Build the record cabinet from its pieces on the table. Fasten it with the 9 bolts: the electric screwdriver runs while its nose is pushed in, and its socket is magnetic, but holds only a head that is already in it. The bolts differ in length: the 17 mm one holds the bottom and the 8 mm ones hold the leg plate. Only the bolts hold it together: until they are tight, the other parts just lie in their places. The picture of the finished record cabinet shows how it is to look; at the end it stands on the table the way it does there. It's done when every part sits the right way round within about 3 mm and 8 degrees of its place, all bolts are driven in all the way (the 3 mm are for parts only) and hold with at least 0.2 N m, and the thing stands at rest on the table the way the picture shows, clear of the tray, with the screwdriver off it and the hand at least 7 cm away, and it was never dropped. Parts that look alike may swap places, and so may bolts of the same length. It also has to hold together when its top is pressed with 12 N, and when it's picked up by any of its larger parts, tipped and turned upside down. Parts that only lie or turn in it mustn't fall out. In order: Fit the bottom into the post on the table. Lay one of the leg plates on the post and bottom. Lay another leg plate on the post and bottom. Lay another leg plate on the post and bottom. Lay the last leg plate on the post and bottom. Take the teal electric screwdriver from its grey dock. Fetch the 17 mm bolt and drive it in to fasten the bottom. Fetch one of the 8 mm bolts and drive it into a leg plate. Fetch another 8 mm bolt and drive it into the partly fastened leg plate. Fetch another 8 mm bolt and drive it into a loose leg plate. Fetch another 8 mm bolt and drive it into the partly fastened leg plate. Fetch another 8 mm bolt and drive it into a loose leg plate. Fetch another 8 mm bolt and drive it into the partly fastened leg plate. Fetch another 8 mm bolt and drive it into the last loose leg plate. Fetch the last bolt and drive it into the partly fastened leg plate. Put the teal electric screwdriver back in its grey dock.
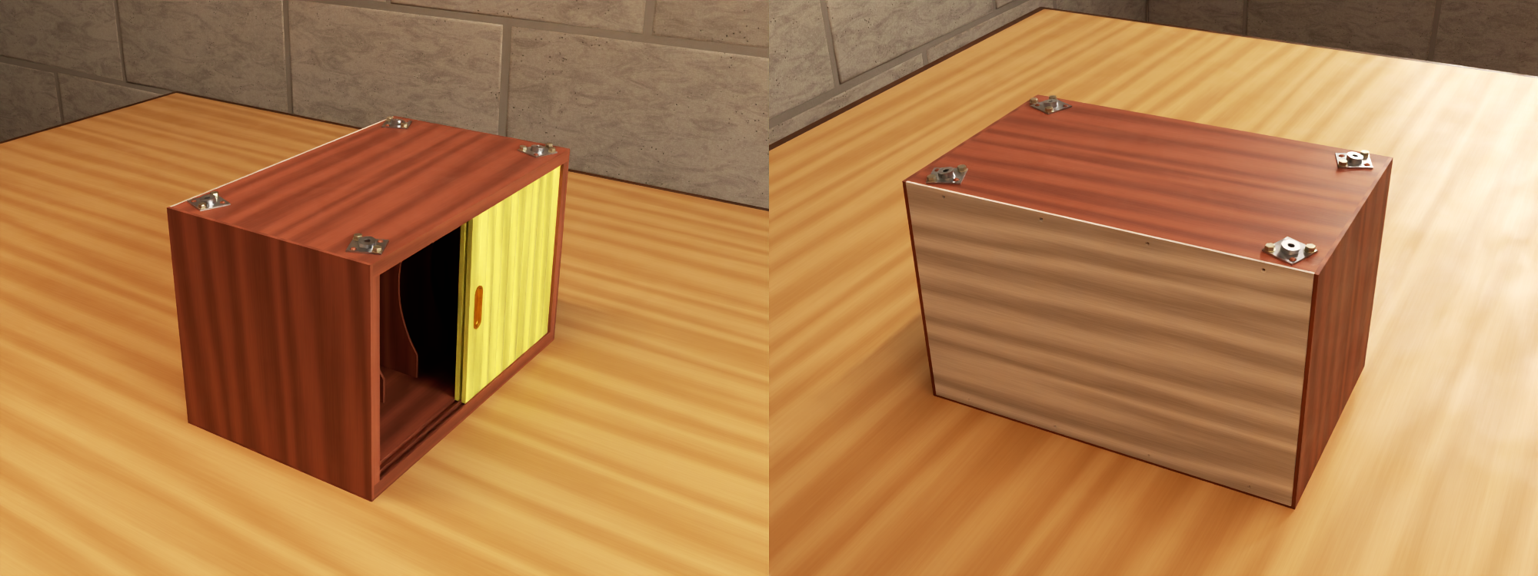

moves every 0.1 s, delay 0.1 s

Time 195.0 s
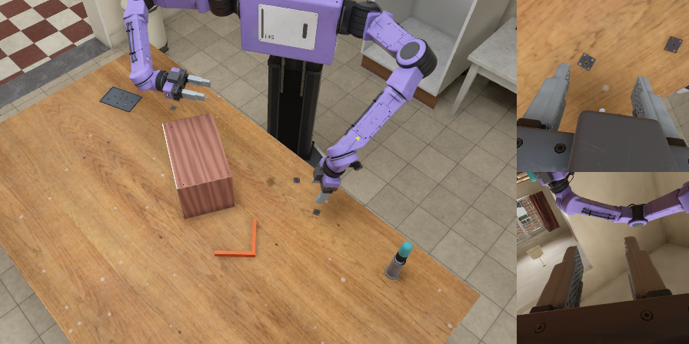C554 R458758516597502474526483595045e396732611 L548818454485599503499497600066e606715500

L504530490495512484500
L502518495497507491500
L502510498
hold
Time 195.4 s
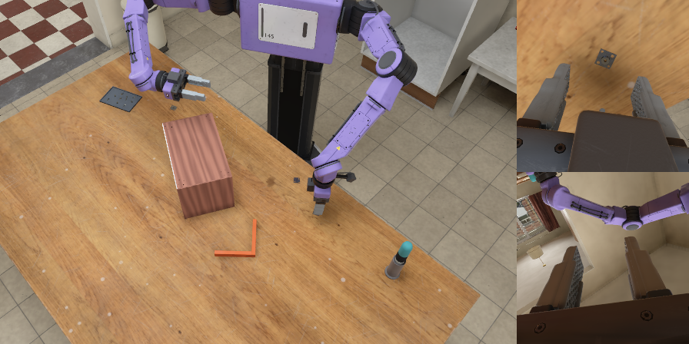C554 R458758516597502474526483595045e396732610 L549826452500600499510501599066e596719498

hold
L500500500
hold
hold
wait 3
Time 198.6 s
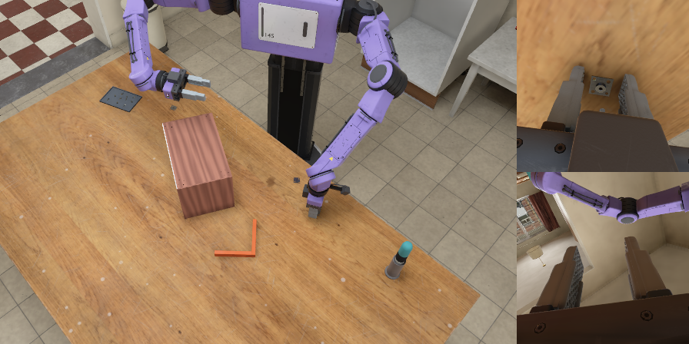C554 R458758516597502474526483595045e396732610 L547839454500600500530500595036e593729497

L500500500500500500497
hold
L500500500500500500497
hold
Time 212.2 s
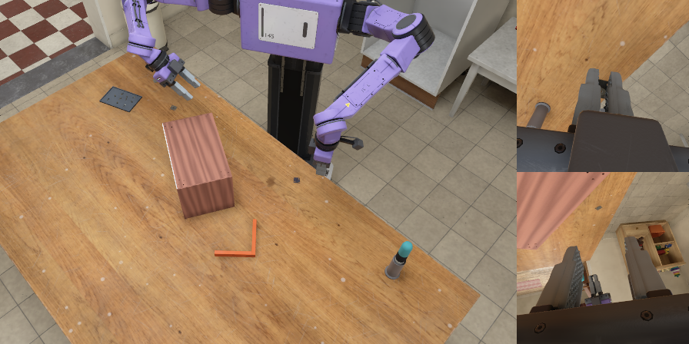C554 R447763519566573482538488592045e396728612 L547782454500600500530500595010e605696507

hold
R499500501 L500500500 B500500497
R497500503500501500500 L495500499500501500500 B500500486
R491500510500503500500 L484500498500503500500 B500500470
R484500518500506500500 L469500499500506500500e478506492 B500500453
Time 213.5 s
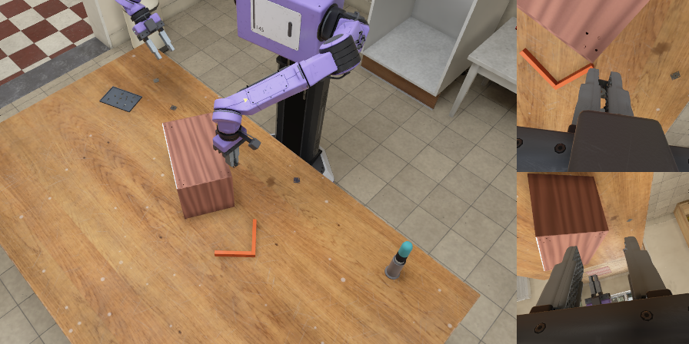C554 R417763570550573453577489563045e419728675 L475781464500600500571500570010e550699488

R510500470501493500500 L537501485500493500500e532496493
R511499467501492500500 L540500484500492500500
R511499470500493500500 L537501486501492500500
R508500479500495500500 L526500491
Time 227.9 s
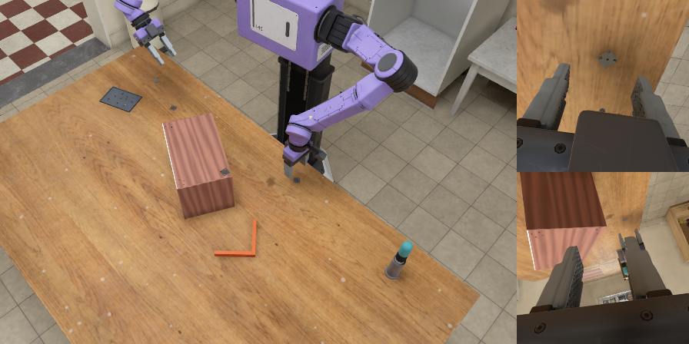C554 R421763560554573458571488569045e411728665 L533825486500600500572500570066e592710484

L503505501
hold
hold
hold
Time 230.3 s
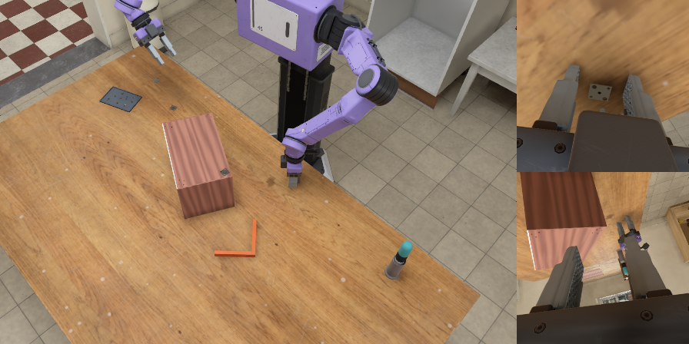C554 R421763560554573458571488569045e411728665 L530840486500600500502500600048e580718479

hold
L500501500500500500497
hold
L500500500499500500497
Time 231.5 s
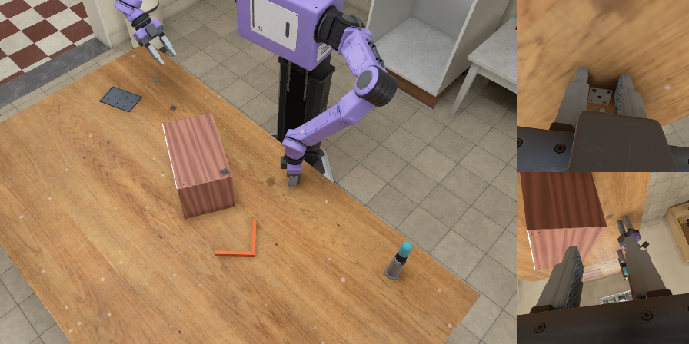C554 R421763560554573458571488569045e411728665 L530841486500600500502500600030e579718479

hold
L500500500500500500497
hold
L501500500500500500497
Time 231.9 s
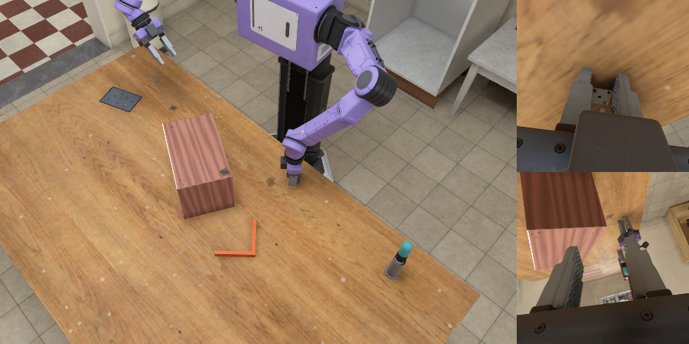C554 R421763560554573458571488569045e411728665 L530841486500600500502500600024e579718479

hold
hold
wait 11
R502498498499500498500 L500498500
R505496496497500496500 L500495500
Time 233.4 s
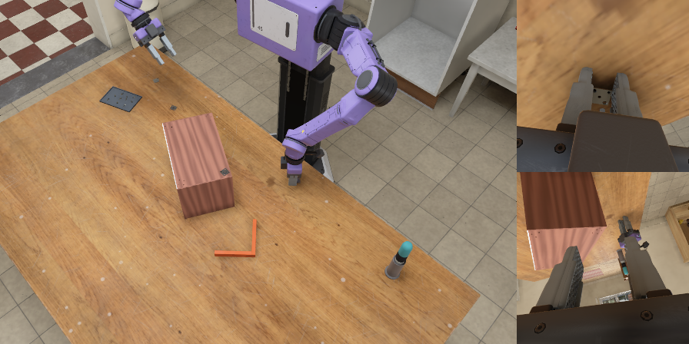C554 R421763560554573458571488569045e411728665 L530841486500600500502500600023e580718479

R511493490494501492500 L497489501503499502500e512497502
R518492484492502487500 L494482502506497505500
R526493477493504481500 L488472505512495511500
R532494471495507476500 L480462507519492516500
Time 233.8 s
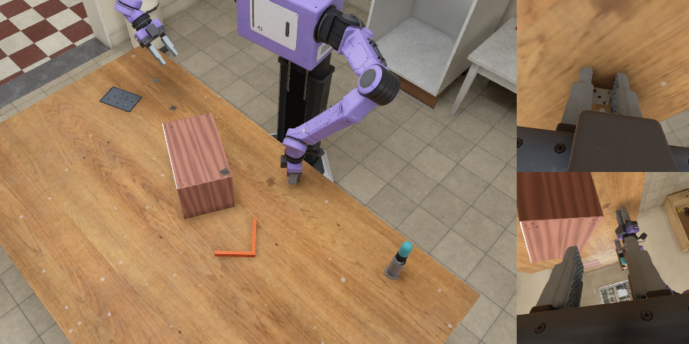C554 R425761556560564453570485569045e410728664 L529837486497600503500497600023e585717480

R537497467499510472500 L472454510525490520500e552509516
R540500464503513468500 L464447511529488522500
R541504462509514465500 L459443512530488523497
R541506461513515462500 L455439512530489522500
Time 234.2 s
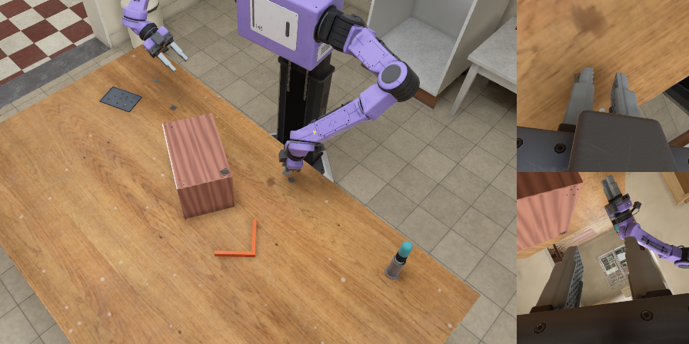C554 R437760546572543445570463562045e407730658 L520822490475593528492470595021e600720485

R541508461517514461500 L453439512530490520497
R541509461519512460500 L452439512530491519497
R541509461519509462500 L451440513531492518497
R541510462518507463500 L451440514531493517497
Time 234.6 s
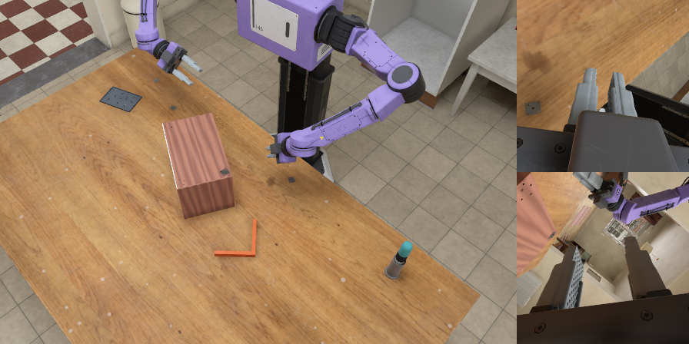C554 R449763535577524440556430545045e404733650 L507805493454575548492442581015e602722486

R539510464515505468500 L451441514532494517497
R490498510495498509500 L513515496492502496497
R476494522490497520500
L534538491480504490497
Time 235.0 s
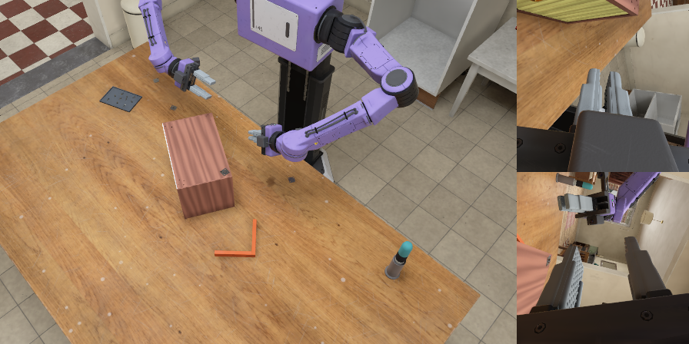C554 R457765526579512439538414533045e402735643 L496793495444556561496425566009e600722485

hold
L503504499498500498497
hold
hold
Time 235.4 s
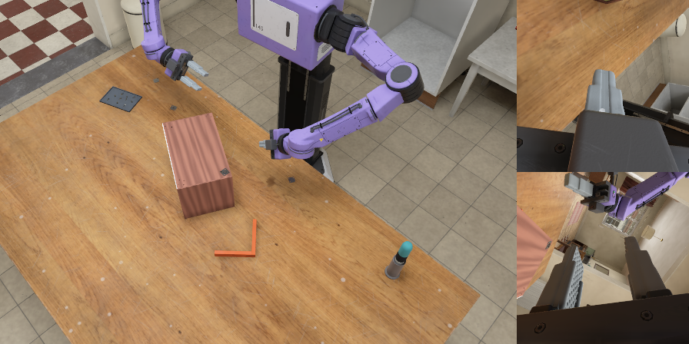C554 R453763531578517440547421538045e403734645 L502798494448566554494434575000e601722485

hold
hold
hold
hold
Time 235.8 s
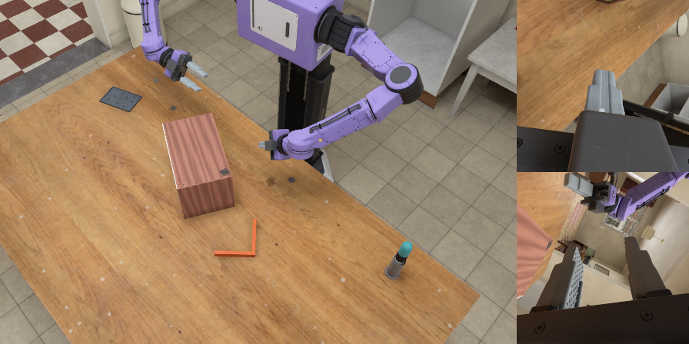C554 R453763531578517440547421538045e403734645 L502799494448566554493434575000e601721485

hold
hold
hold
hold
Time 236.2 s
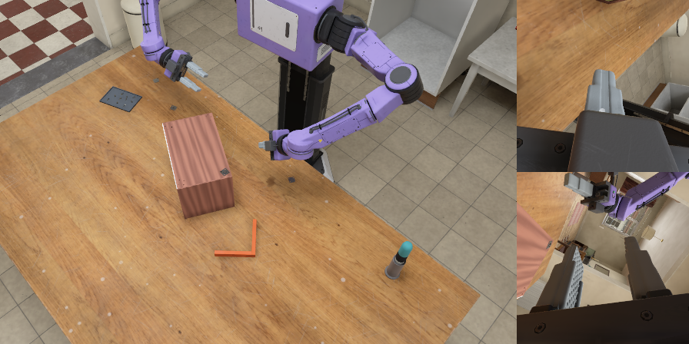C554 R453764531578517440547421538045e403734645 L502799494448566554493434575000e601721485

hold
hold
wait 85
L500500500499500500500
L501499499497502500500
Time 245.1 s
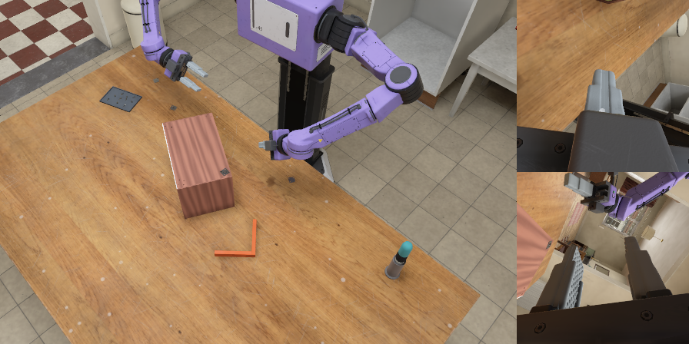C554 R453764531578517440547421538045e403734645 L502799494448566554493434575000e601721485

L504497499493504500500
L509498498486509499500
L515501496478515498540e508493505
L523509494471522496540
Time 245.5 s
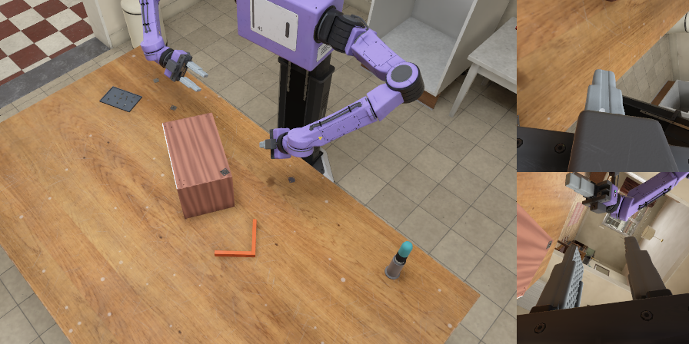C554 R453764531578517440547421538045e403734645 L503798494451570552496439579000e602720486

L531518491466527494540
L537529490465530492526
L540538488465533490500
L540544488467534488500e492496496
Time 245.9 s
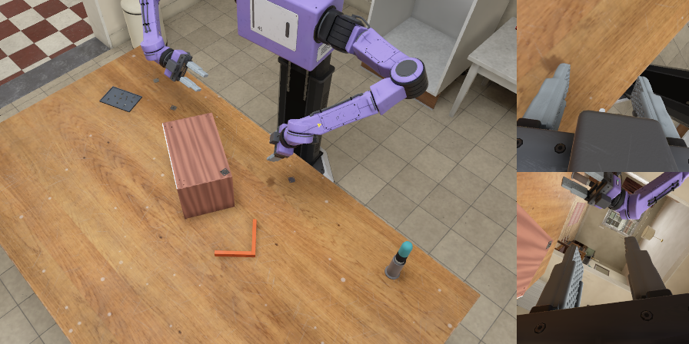C554 R453764531578517440547421538045e403734645 L514805491470590532521474594066e604718487

L539547489469535486500
L533545490474532486500
L526541492479527487500
L518531494485519490500
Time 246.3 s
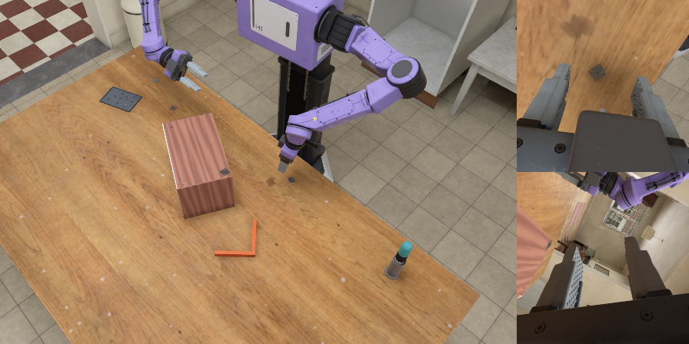C554 R453763531578517440547421538045e403734645 L525818488489599510550497586066e600717486

L511522497491512493500
L505512498
hold
hold
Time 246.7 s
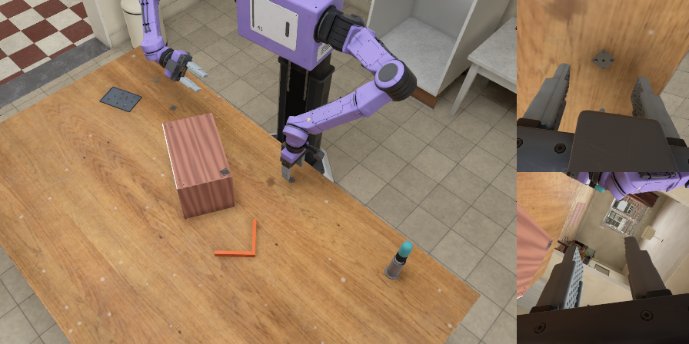C554 R453764531578517440547421538045e403734645 L530827486499600498565502576066e593716482

hold
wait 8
L500501500500498500497
L499503500500491500500e500503500
L498506499500479500497
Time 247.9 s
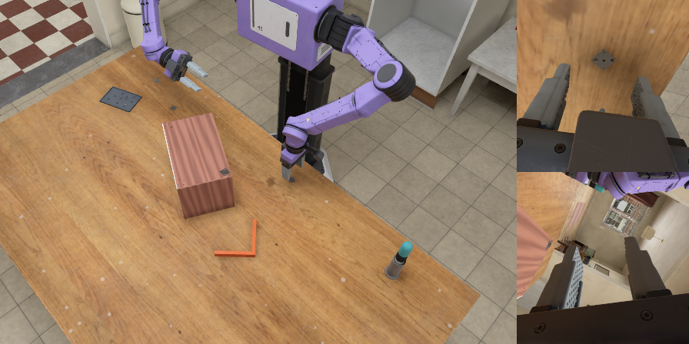C554 R453764531578517440547421538045e403734645 L530827486499600498565502576063e592716482

L496511498500463500500
L494515498501450500497e484505494
L492518498501443500500
L492520498501444501497
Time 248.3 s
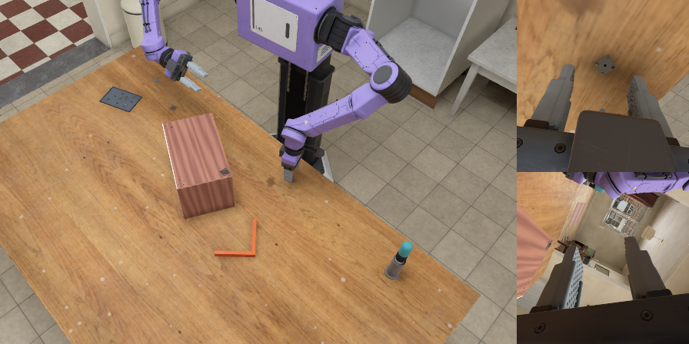C554 R453763531578517440548421538045e403734645 L528831486500600498528501596057e588718481

L494520499500454500500e484510495
L496519500500467500497
L498517500500482500500
L499513500500492501497
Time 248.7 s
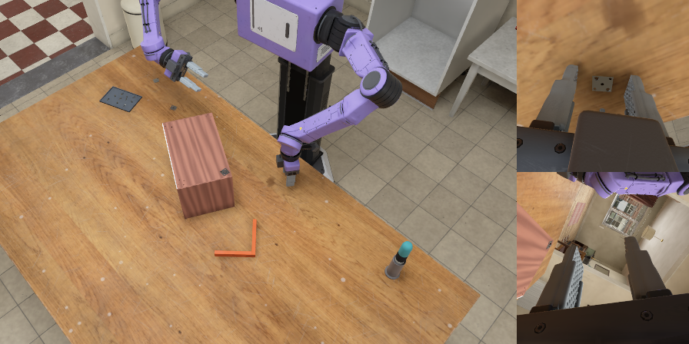C554 R453764531578517440547421538045e403735645 L526837485501600499478501598051e582721479

L500510500
L500506500500500501497
hold
L500501500500500500497
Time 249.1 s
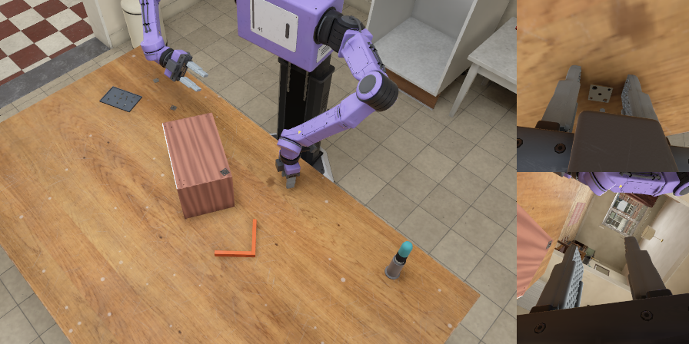C554 R453764531578517440547421538045e403735645 L526840485500600499474501597045e581723479

hold
L500500500500500500497
hold
L500500500500500500497
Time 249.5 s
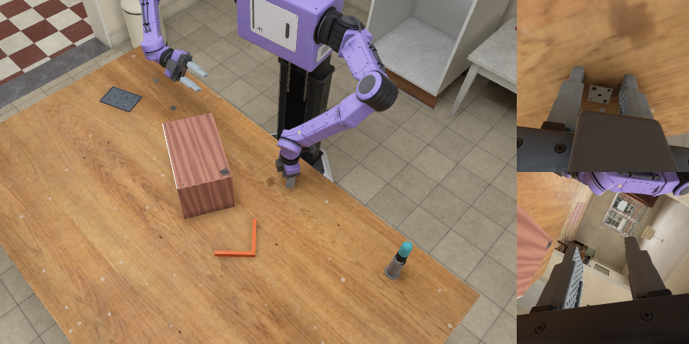C554 R453764531578517440547421538045e403735645 L526841485500600499474501597039e581723479

hold
L500500500500500500497
hold
L500500500500500500497
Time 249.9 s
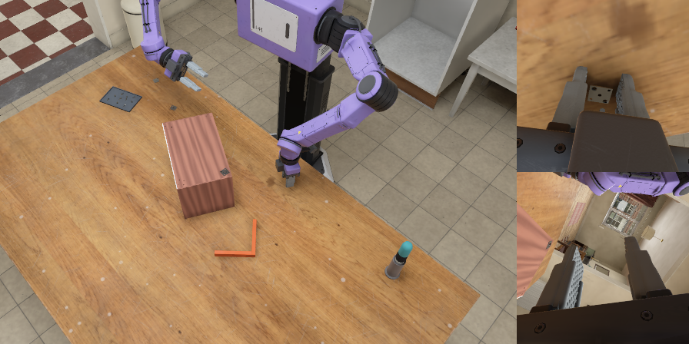C554 R453764531578517440547421538045e403735645 L526841485500600499474500597033e581723479

hold
L500500500500500500497
hold
L500500500500500500497
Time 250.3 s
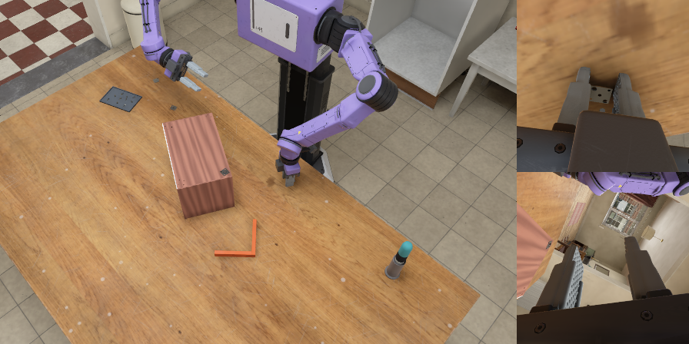C554 R453764531578517440547421538045e403735645 L526841485500600500474500597027e581723479

hold
L500500500500500500497
hold
L500500500500500500497
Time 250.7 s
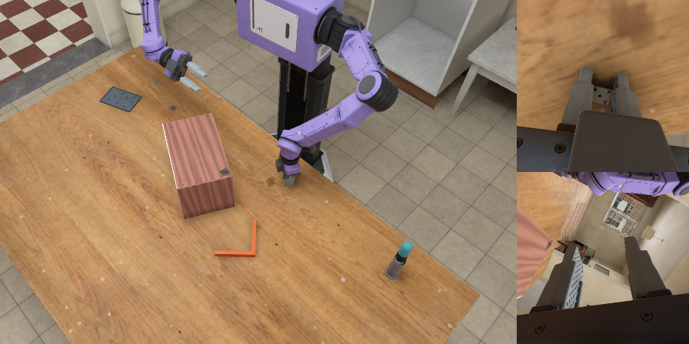C554 R453764531578517440547421538045e403735645 L526841485500600500474500597023e581723479

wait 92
R501499499501500499500 L500499500
R503496498502501497500 L500497500
R506495494504501493500 L499492501502500501500
R511496489506502489500 L496484502505499504500
R517499483508502485500 L491474504510498509500
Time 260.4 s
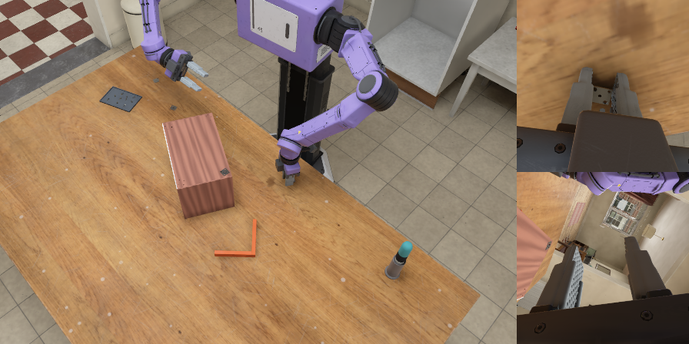C554 R453763530578516440545419537045e402735645 L526840485500600500474500597023e582722479

R522503478509503482500 L484464507516496515500
R527507475509502482500 L476456510522495520500e548506514
R529511474508502483500 L468450512527495523500
R529512474506502486500 L463445512529495524500
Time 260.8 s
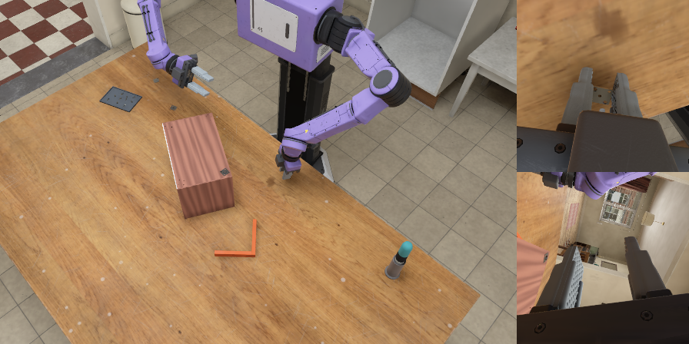C554 R461764523579507439528408526045e401739634 L520828488483597518472478593023e596722483

R526512477505502490500 L459441512529495524500
R521509481503501494500 L456439513528495524500
R515506487e502513485 L455438514528496523500e504510502
R509503492 L455439514527496522500
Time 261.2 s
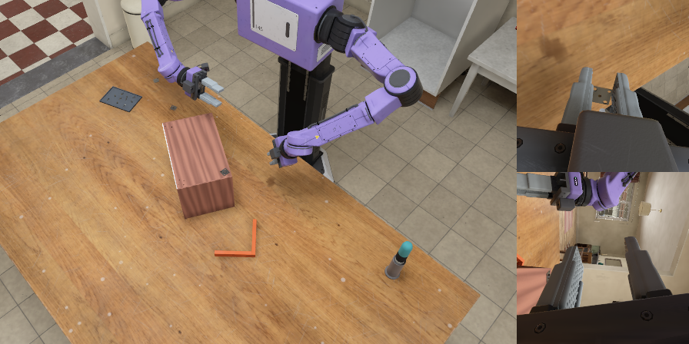C554 R469767515579501438518404521045e402744626 L507809492458579544477444580023e601724485

L455439514528496521500
L454440515528497521500
L453440515529497521500
L453442516530498522500
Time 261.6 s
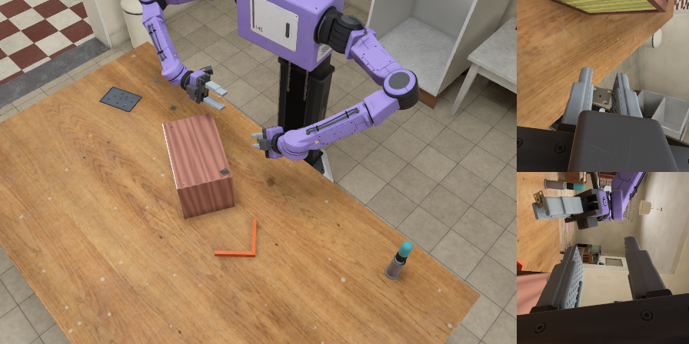C554 R471768514579501438517404521045e402745625 L494792496442555560489422561023e599726484

L455445517530498521500
L458452517527498519500
L463461517521498514500
L470473515514499510500
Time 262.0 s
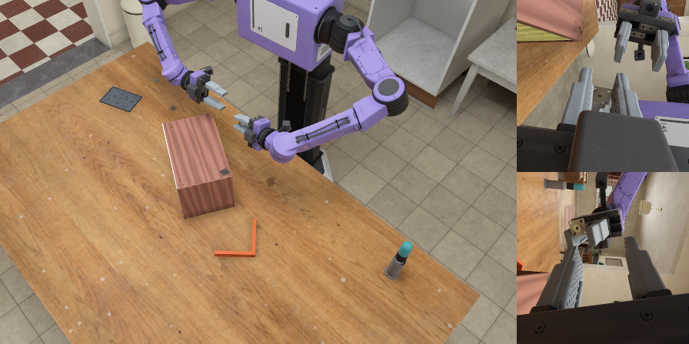C554 R471768514578501438518404521045e402745625 L480773501433519571508406533023e592730481

L478483512
L487492508
hold
L498499502
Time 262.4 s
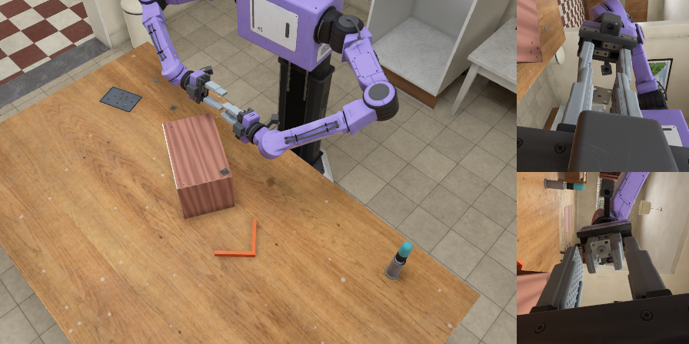C554 R471768514578501438518404521045e402745625 L471766505431505572516404522023e586733479

hold
hold
hold
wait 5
R500500500500500500497
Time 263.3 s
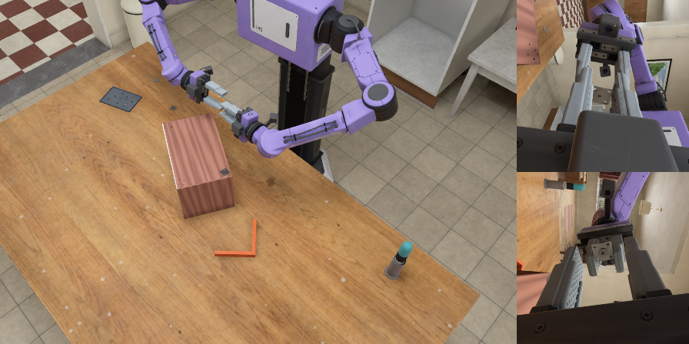C554 R471768514579501438518404521045e402745625 L471766506431505572516404522023e586733479

R502501499
R506501497501501500497
R510501495501502501500
R514501493502502502497
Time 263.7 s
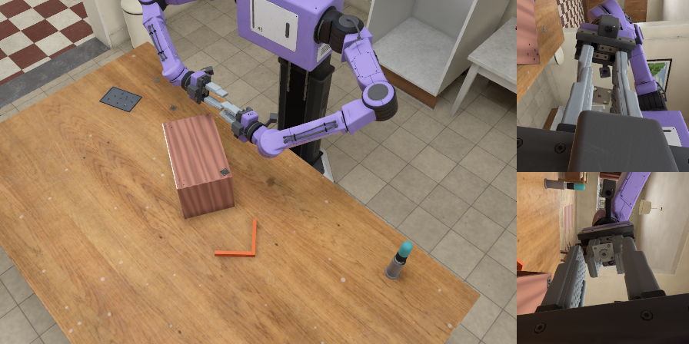C554 R472768513578501437518404520038e402746624 L471766506431505572516404522023e586733479

R514502492501502502500
R512502492501502501497
R509502494
R506500495
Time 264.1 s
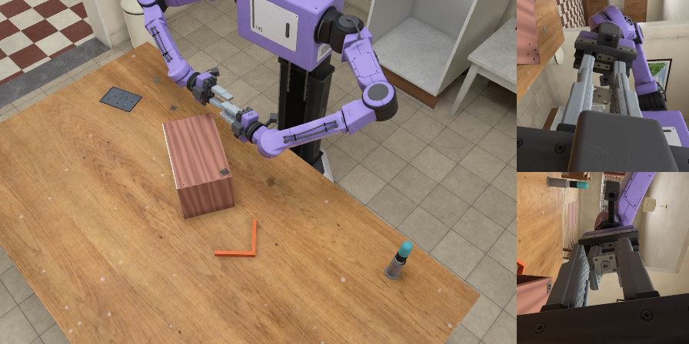C554 R476769511577503436520404519032e402746621 L471766506431505572516404522023e586733479

hold
hold
hold
R500500500500500500497
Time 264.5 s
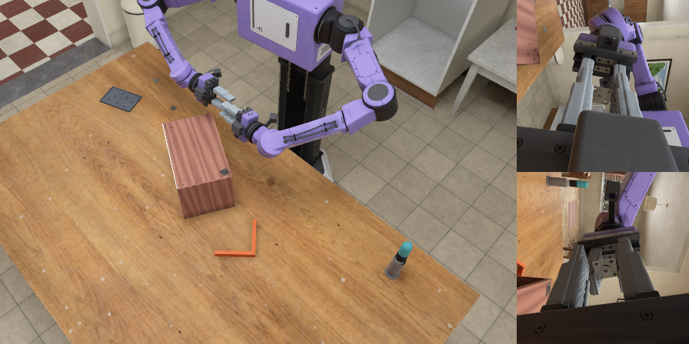C554 R477769510577503436520404518032e402747620 L471766506431505572516404522023e586733479

hold
R500500500500500500497
hold
R500500500500500500497
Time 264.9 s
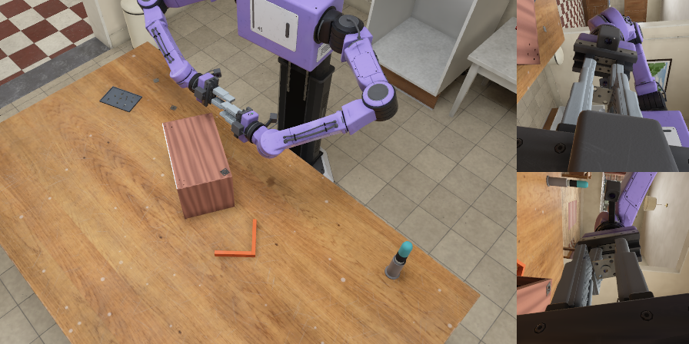C554 R477769510577503436520404518026e402747620 L471766506431505572516404522023e586733479

hold
R500500500500500500497
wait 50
L500500501500500500514
L500500501500500500512
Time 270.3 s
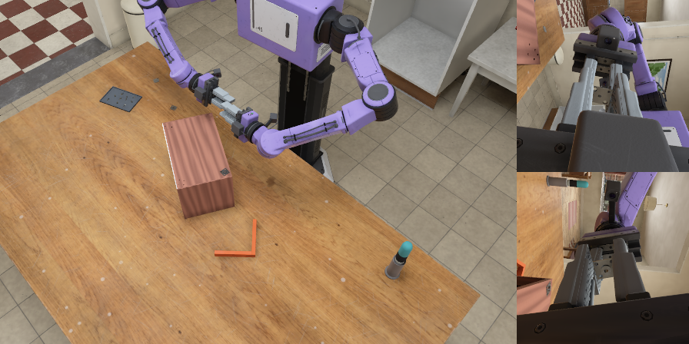C554 R477769510577503436520404518023e402747620 L471766506431505572516404522023e586733479

hold
L500500500
L501500499
R500500501 L503500497
R497500502499500501500 L507499493
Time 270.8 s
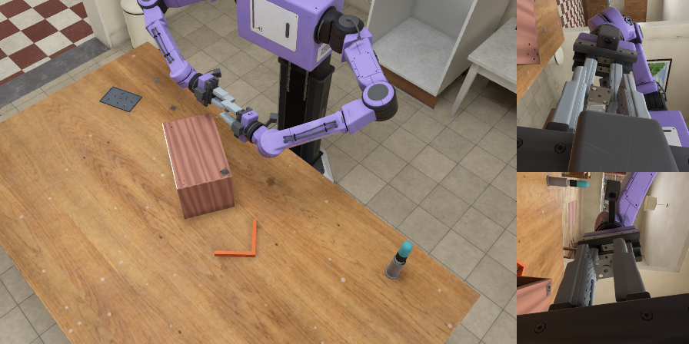C554 R477769510577503436520404518023e402747620 L471766506431505572516404522035e586733479

R493499505498500502500 L512497488
R484499509494500506500 L518493481500500500509
R474498512488499511500 L525489474
R463499513483498517500 L529486469e523498507
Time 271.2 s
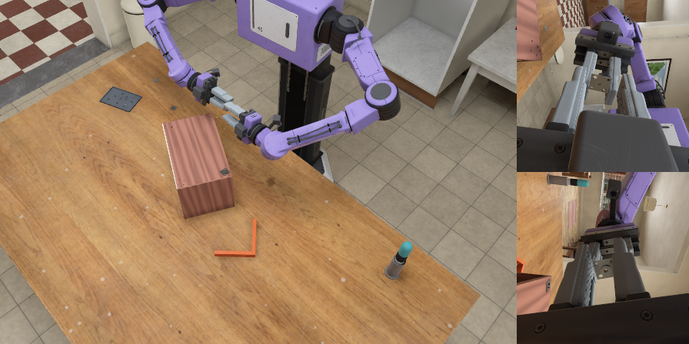C554 R475769511576504436522405520023e402746622 L474765503431505572516404522041e588732480

R456502512482497524500 L530484468
R454506509486496530500 L527485472
R457509505494495535500 L520488479
R461511501502494538500 L513492486
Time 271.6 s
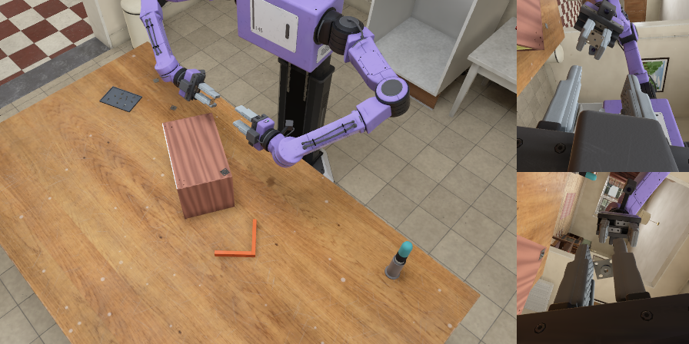C554 R461769515576513437546420539023e401740630 L485760492431505572516404522044e597731483

R464513498508493540500 L507496493
R465514497511492541500
R465514496513491541500
R465514496514489541500
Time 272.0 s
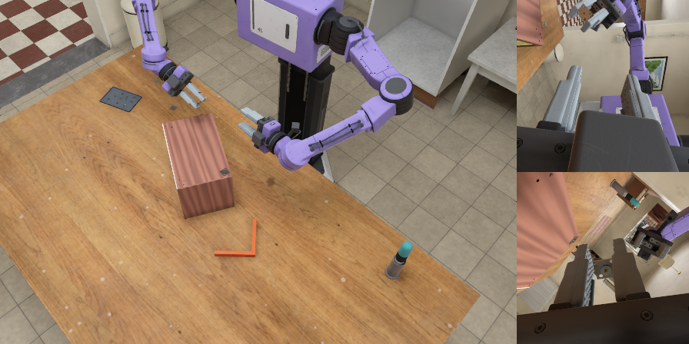C554 R450773515570544443570441540023e400728627 L487759489431505572516404522044e597731483

R465514495516488540500
R465514494517487539500
R466513493518486538500
R468513493519484537500e524468447
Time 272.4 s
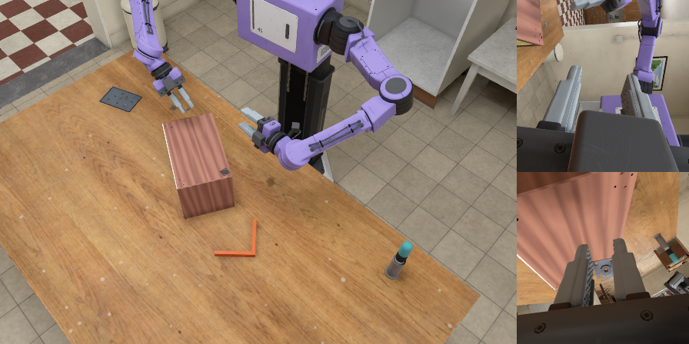C554 R438778513545582464585473544023e405709611 L487758489431505572516404522044e597731483

R470513493520483535500
R473513492520484531500
R477515492517487526500
R483514492513490519500
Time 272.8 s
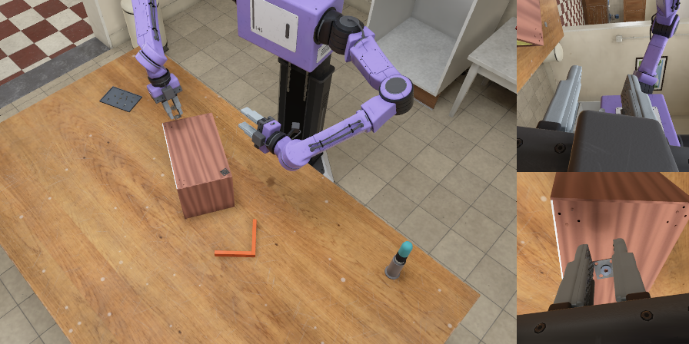C554 R428782511514598489582494556023e414703595 L487759489431505572516404521044e597730483

R488513494508494512500
R494510496
R497506499502499502500
hold
